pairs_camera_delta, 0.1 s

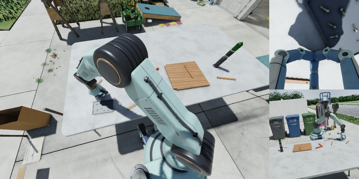R -263 53 693, 1 52 86, -78 54 -32, 0, tips 0 -8 132, 7 4 132, -7 4 132. Base. Head -14 62. Camera 650, 0 -47 -88

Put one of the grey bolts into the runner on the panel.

position x=+2 y=+7 z=-7 rotation rx=+13.0 ry=-1.5 rz=+1.4 grip=-1 thumb thumb_x=+0 thumb_y=+3 thumb_z=-2 index index_x=-3 index_y=-2 index_z=-1 middle middle_x=+4 middle_y=-3 middle_z=-3 | base forward=+0 left=+0 turn_left=+0.0 | head pan=-0.1 tilt=-0.1
